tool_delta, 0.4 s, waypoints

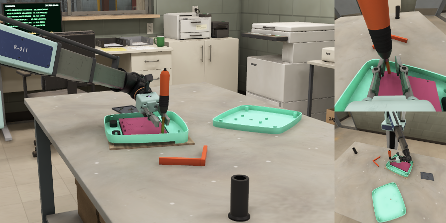R -25 396 1522, 41 37 -84, -90 3 -43, 25. Base. Camera 473, 0 23 97, 100 1 0

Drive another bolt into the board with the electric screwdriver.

R501500500500500500499 B500500500
